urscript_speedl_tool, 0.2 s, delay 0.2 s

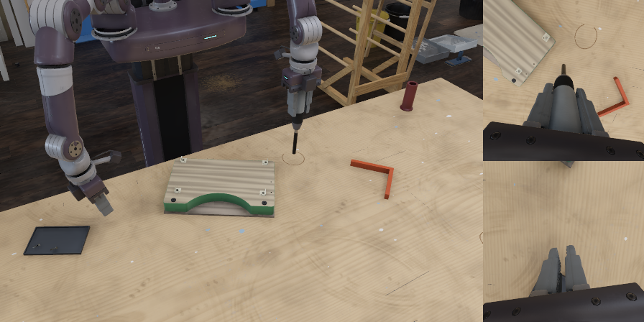R -363 813 835, 19 98 10, 64 -5 -77, 12. L 153 647 1048, 0 100 0, 89 0 46, 32. Base. Camera 899, 0 62 78, 100 1 0

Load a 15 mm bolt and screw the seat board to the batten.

speedl(in_tool([-0.216, -0.076, -0.016, 0.03, -0.24, 0.19]), a=5) # right
rq_move(222) # right
speedl(in_tool([0.000, 0.000, 0.000, 0.00, 0.00, 0.00]), a=5) # left
rq_move(195) # left
set_base([0.000, 0.000, 0.00])
